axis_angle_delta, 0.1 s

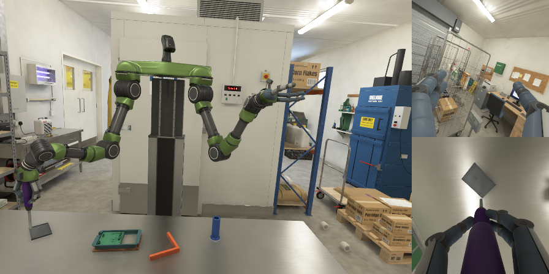R 534 -512 953, 4 0 -100, 1 100 0, 18, tips 0 -18 145, 12 17 146, -12 18 147. L 565 604 1488, 59 77 23, 73 -64 25, 118, tips 0 68 145, 12 -67 146, -12 -67 147. Base. Camera 1471 210 1433, -98 4 -17, 3 100 6

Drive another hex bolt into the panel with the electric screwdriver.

right position: -0.9 -0.3 -0.5; rotation: 0.59 -0.36 -0.73 5.5; gripper: 0.3; thumb: 0.0 2.7 -1.3; index: 0.0 -2.3 -1.1; middle: 0.0 -2.7 -1.2
left position: 0.0 0.0 0.0; rotation: -1.00 0.05 -0.06 0.1; gripper: 11.8; thumb: 0.0 0.0 0.0; index: 0.0 0.1 0.0; middle: 0.0 0.1 0.0
base: 0.0 0.0 0.0
